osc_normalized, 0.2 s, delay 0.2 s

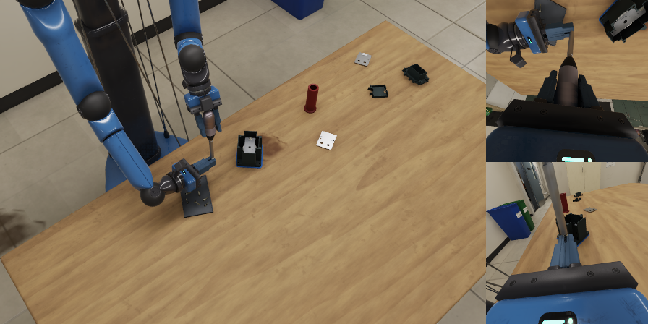R 470 11 93, 0 99 -12, 100 0 0, 3. L 476 18 257, 45 -12 -89, 26 97 0, 39. Base. Camera 1246 -477 1359, -45 37 -81, 63 77 -1

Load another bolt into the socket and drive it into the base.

[0.000, 0.000, 0.000, 0.000, 0.000, 0.000, 1.00, 0.001, -0.002, -0.020, 0.000, 0.000, 0.000, 0.97, 0.000, 0.000, 0.000]
